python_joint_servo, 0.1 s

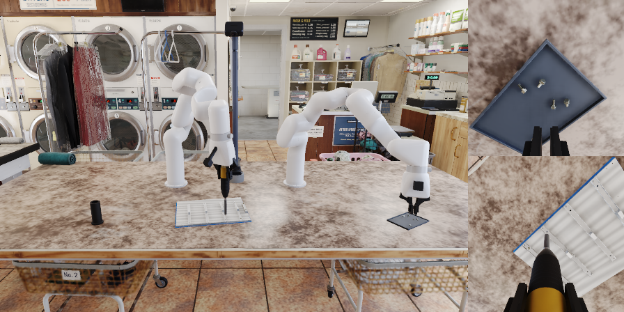R joints 79 22 -57 101 26 71 49, 506 -45 215, -9 8 -99, -58 -82 -2, 36. L joints -31 35 -16 100 28 43 98, 509 739 62, 20 -4 -98, 30 95 2, 8. Camera 1715 -6 627, -96 0 -27, 0 100 0
right.servo_j([1.375, 0.392, -0.996, 1.763, 0.460, 1.244, 0.853])
right.gripper.move(0.036)
left.servo_j([-0.546, 0.609, -0.275, 1.746, 0.496, 0.749, 1.716])
left.gripper.move(0.008)

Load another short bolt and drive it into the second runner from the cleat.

right.servo_j([1.375, 0.392, -0.996, 1.760, 0.460, 1.248, 0.853])
right.gripper.move(0.001)
left.servo_j([-0.546, 0.676, -0.306, 1.670, 0.521, 0.756, 1.850])
left.gripper.move(0.009)
